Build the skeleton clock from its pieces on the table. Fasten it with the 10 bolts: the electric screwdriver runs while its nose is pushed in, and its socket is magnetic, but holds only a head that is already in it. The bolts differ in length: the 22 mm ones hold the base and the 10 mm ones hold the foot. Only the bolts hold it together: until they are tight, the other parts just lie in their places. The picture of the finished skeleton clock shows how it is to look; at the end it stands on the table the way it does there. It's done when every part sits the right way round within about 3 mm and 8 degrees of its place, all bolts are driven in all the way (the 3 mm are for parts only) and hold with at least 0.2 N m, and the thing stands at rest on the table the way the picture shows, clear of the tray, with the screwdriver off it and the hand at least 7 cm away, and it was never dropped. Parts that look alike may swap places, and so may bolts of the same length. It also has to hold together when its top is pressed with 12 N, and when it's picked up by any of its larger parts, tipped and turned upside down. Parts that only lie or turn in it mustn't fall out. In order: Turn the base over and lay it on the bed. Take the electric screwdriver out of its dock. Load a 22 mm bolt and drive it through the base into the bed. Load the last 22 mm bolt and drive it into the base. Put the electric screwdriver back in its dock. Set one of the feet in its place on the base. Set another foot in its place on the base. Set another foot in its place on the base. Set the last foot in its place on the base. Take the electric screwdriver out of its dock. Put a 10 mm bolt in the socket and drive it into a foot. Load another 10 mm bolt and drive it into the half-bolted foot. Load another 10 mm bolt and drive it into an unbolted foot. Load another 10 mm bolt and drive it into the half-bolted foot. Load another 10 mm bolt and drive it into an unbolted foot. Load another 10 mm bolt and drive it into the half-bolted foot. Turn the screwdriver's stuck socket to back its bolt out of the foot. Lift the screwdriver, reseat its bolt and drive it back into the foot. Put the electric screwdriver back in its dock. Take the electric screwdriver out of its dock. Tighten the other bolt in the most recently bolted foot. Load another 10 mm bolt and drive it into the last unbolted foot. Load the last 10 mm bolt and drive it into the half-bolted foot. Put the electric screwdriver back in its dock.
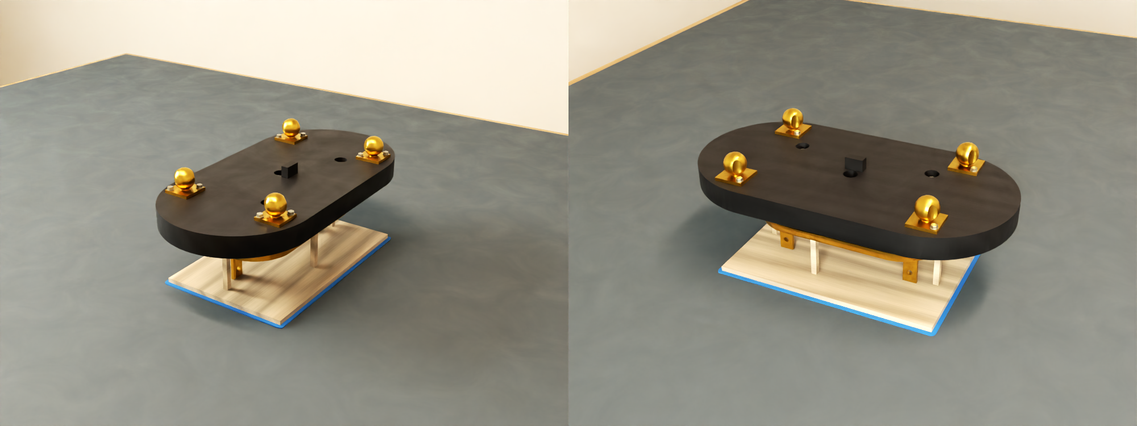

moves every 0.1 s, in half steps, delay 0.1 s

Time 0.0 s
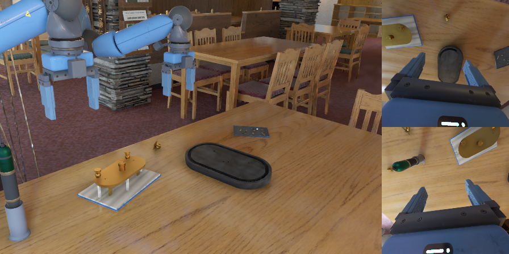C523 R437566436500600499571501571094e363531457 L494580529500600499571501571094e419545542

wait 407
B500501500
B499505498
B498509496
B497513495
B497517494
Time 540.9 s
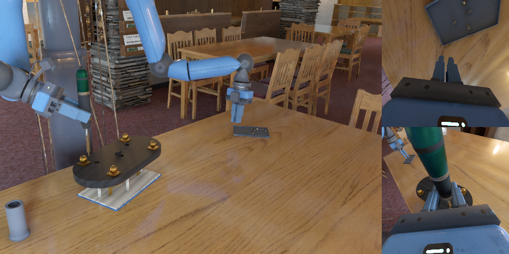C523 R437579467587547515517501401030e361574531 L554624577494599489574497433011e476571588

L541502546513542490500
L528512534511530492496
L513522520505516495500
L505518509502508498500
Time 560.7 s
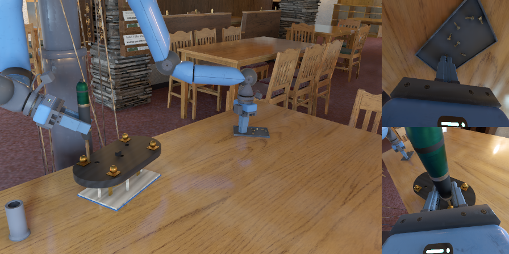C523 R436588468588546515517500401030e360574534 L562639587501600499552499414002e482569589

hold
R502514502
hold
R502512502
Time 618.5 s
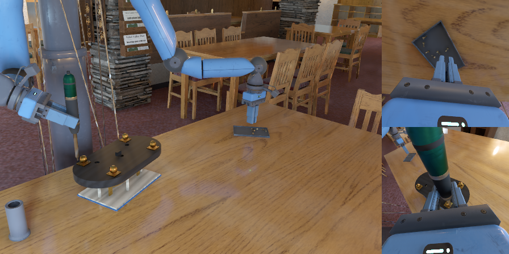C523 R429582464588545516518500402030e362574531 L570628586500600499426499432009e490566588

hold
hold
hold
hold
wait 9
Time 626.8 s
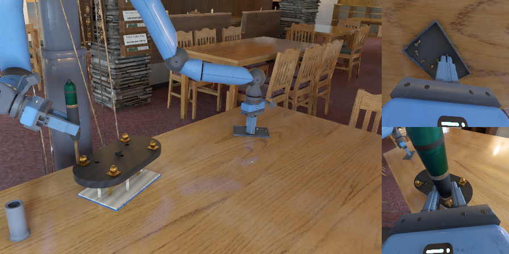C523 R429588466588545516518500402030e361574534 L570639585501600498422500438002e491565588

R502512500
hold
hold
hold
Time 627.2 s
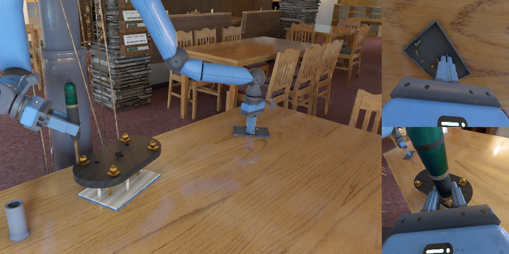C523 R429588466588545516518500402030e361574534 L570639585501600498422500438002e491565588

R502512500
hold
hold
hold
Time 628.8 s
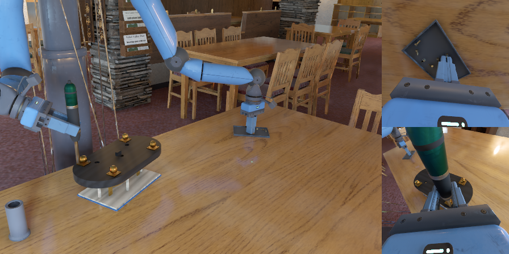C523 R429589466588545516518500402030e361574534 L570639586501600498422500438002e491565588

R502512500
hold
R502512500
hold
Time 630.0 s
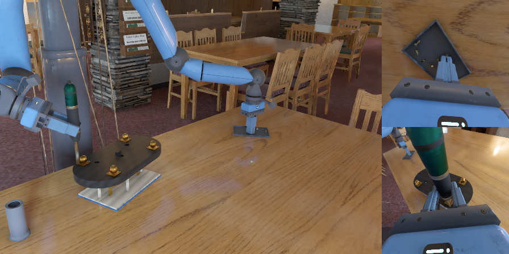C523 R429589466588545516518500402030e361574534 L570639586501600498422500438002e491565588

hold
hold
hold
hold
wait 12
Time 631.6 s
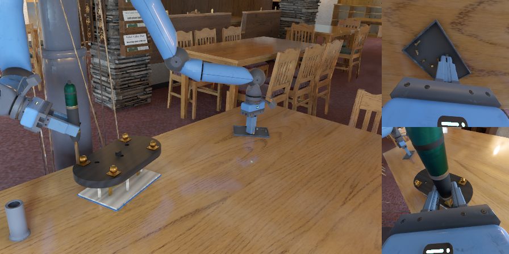C523 R429589466588545516518500402030e361574534 L570639586501600498422500438002e491565588

hold
hold
hold
hold
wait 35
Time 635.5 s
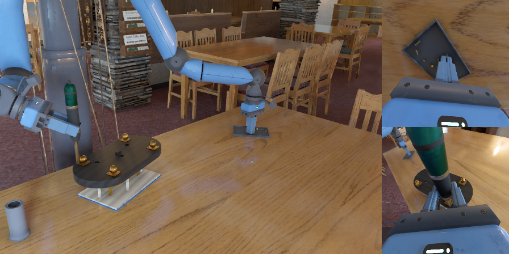C523 R429589466588545516518500402030e361574534 L570639586501600498422500438002e491565588

hold
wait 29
R502512500 L500500498
R502506500 L495486493498502500500
R502500502 L485472484494504503500
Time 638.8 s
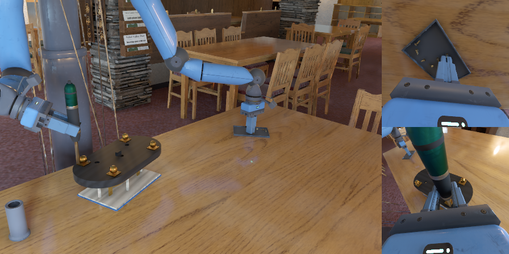C523 R429589466588545516518500402030e361574534 L570639586501600498422499438002e491565588

R500494500 L463470467484510504500
R498492500 L440472451477516506500
R498488500 L424470437471522508500
R500482500 L420466429469524509500
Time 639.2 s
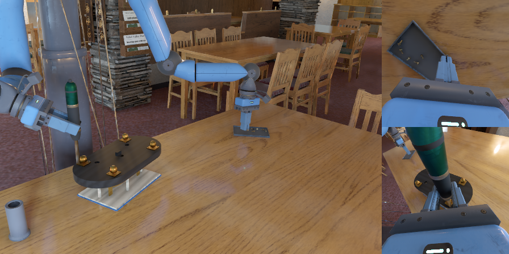C523 R429588466588546516518500402030e361574534 L560632577497599486416490446002e483568588

R498472500 L420466429467524507500
R500466502 L421468431467526507500
R511460508 L420472427467526507500
R526458514502498502500 L419476423466526505500
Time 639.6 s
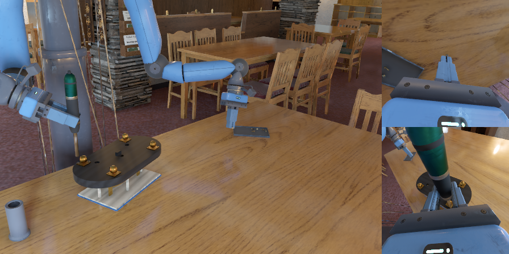C523 R429582466587546516517500402030e361574533 L543625562488593464409475467002e471572588

R538462521504498501500 L424474425466526503500
R546466525504498501500 L426470428466526503500
R550468525 L426468428466526503500
R552468522 L424470429466526501500
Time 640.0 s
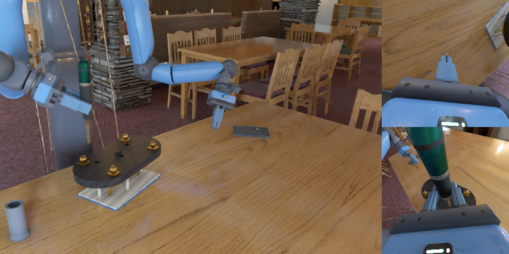C523 R438574471586547518519503402030e361574531 L526618545477581447405469493002e461574588

R552472522 L425470431468526501500
R550474523 L425470431468524501500
R550474521497502496500 L424470427465524499500
R547474519 L424470425465524499500
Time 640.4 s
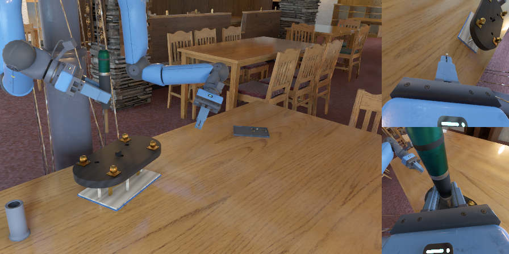C523 R450568476586547518519503402030e362574528 L510612530466567434406470518002e453574589

R537478517497502496500 L424470425468522501500
R526484512 L424474427468520501500
R518492509 L427478432468520501500
R509500505498500498500 L429478434468520501500
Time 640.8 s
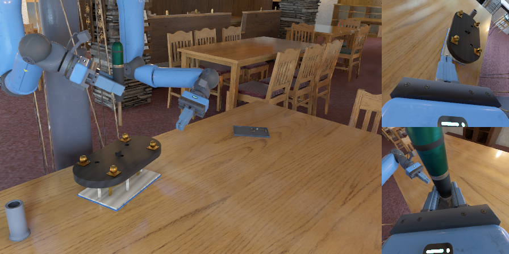C523 R457564479587546516517501402030e364574526 L493606514455551427411478540002e448574591

R502502502 L427478432468518501500
L425478433468516501500
R500498500 L425482433468516503500
L425488435470514505500
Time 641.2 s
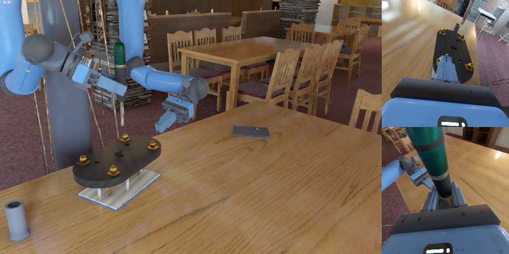C523 R458564479588546515517500402030e363574527 L477601499444533424417489555002e447574593

L428486438472512504500
L435484445476510502500
L448490453484506500500
L460496462492502501500
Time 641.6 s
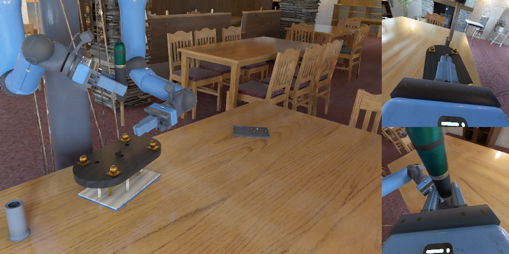C523 R458564479588546515517500402030e364574526 L462598486437518424423498564002e449574592

L469498468
L474500474498500500500
L485500484
L495500495
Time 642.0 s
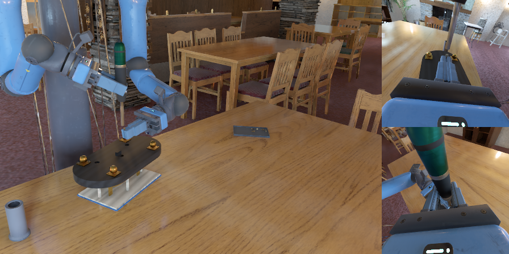C523 R458564479588546515517500402030e364574526 L456598480436515424423499564002e450574590

hold
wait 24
R500500502
R500504502
R500506502
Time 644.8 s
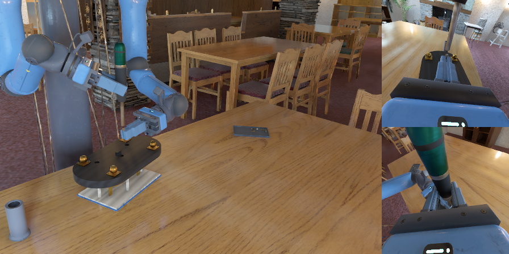C523 R458565479588546515517500402030e363574527 L456598479437515424423500564002e451574590

R501504504
R499504504
R498504502
R500504502
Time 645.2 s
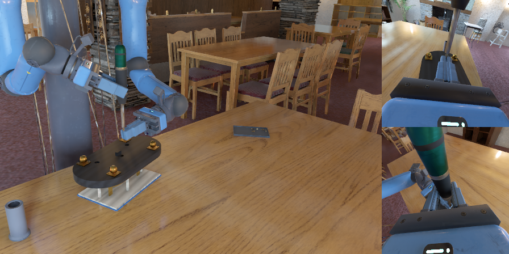C523 R459566480588546515517500402030e363574527 L456598479437515424423500564002e451574590

R500502502
R500502502
R498502500
R498502500
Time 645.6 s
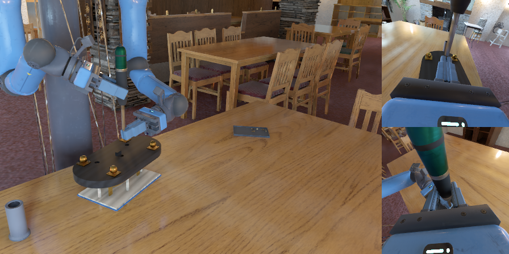C523 R459567480588546515517500402030e362574528 L456598479437515424423500564002e451574590

hold
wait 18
R500502500
R500506500
R500508500
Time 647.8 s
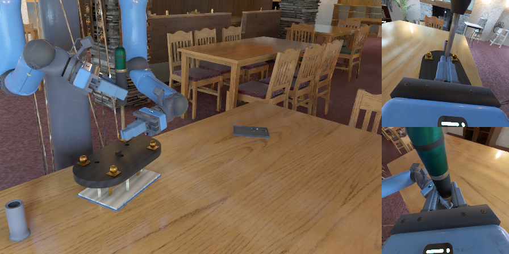C523 R459568480588545516518500402030e362574528 L456599479437516424423499564002e451574590

R500508500
R502510500
R502512500
hold
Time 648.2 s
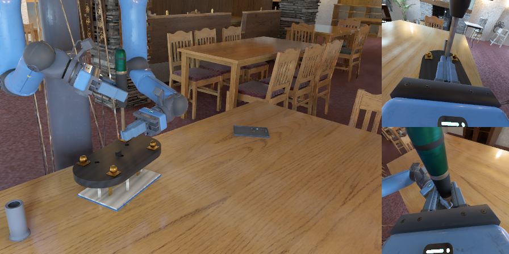C523 R459569480588546516518500402030e362574528 L456599479437516424423499564001e451574590

hold
hold
hold
hold
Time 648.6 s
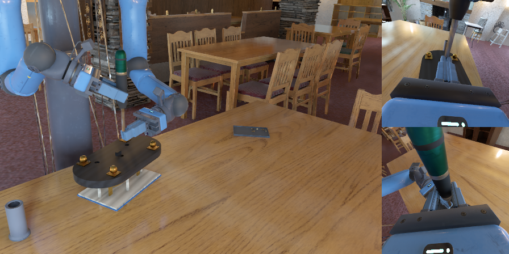C523 R459569480588546516518500402030e362574528 L456599479437516424423499564002e451574590

R500502500
R500498502
R500496502
hold
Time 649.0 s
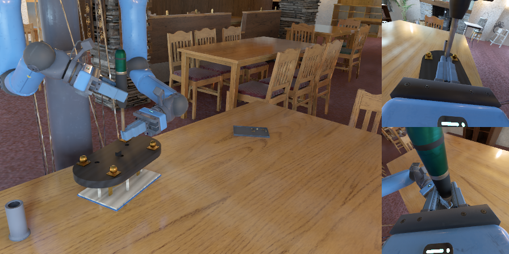C523 R459569480588546515517500402030e362574528 L456598479437516424423500564001e451574590

hold
hold
hold
hold
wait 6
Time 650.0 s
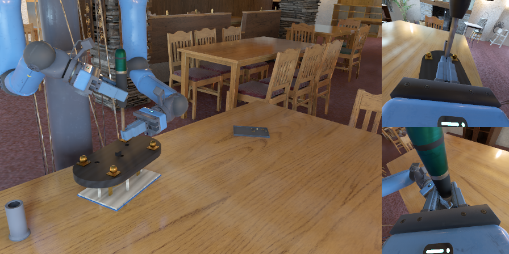C523 R459569480588546515517500402030e362574528 L456598479437515424423499564001e451574590

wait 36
L500496500498500502514
R500500500 L500498500500500500510
R500498500 L500498500500500500500
L508496511
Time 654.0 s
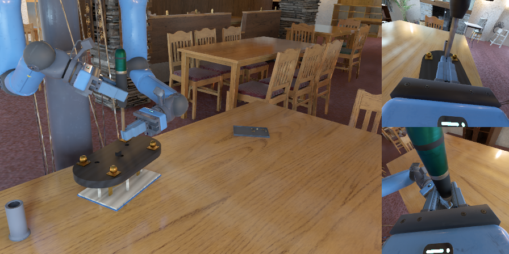C523 R459569480588545515517500402030e362574528 L456598479437516424423499564001e451574590

L520498525
L529502532497502494500
L537502533496504484500
L543502528492508475500
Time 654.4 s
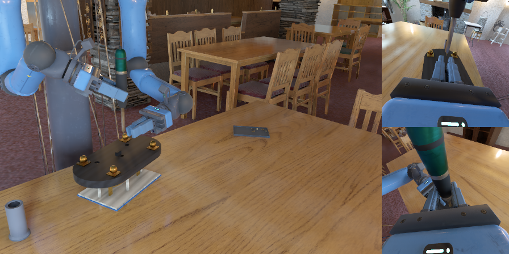C523 R459569480588546515517500402030e362574528 L461598485437516424424503565011e450574591

L548502523489510465500
L554500522485514454500
L561500527482516446500
R498500512 L563504531481520444500
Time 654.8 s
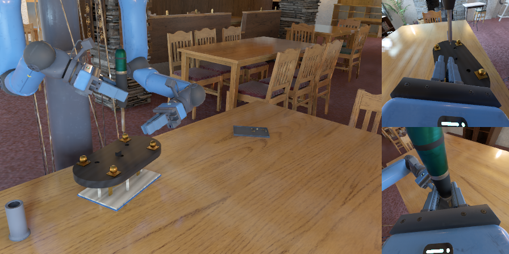C523 R459569480588546515517500402030e362574528 L472598490437528428435531569011e452574589

R499504533 L566508532481522444500
R500510551 L564510535482524446500
R500510563 L562512535482526446500
R500512565 L560514535484528446500
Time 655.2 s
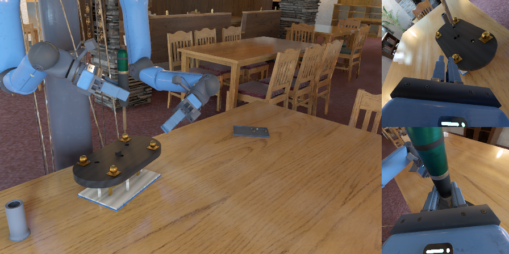C523 R459571488588546515517500402030e358574532 L486600498441543432466563570011e456574585

R500516563 L560514537484528448500
R499518557 L557516540486530450500
R497518549 L553516542486534450500
R498522537 L552516547486536450500
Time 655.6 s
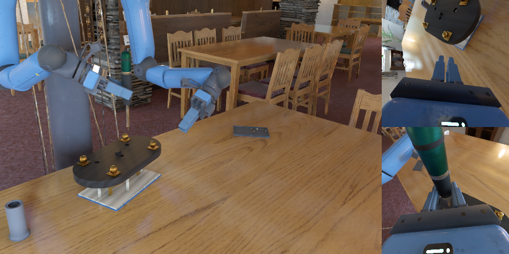C523 R459574501588546515517500402030e349573539 L499604506447558439510576564011e461573583

R498524525 L552522551488536451500
R498526514 L553524553491538453500
R497528507 L553522553491540453503
R498520502 L551522555491542455500
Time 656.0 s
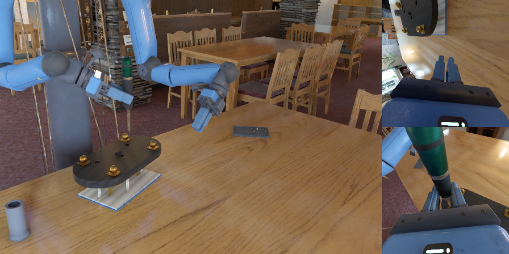C523 R458580506588546515518500402030e343571541 L511609517455571447553570548011e465573583

R500508500 L549522557493544457500
L549524557495546456496
L552526559496546458500
L552526563498548460500
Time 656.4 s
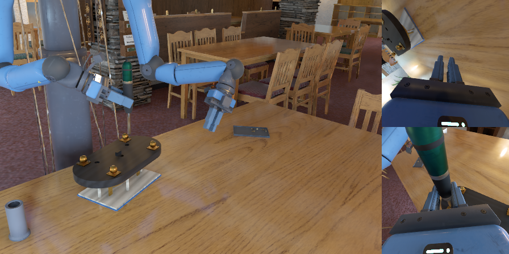C523 R458583506588546515518500402030e343571542 L522614530464582456585548521014e467572583

L552524563498548462506
L554522565500550462500
L555520568502552463500
L553518571503552467500
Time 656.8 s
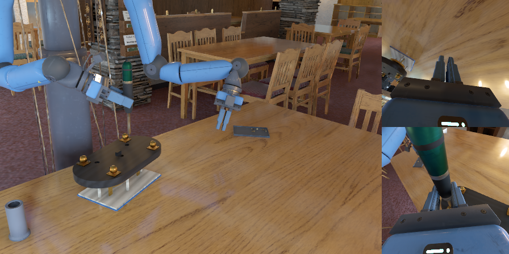C523 R458582506588546515518500402030e343571542 L534619544475591466597521486010e470572584

L553520571505554469500
L556518572507556469500
L554514575508556472500
L556510574510556474500
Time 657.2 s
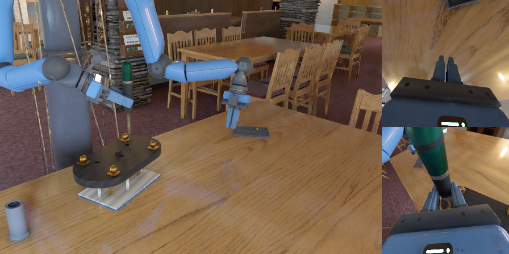C523 R458582506588546515518500402030e343571542 L546623560486596478585500448010e474571585

L562506575511556476500
L566504573513556480500
L565502569514558484500
L558500564512552488500
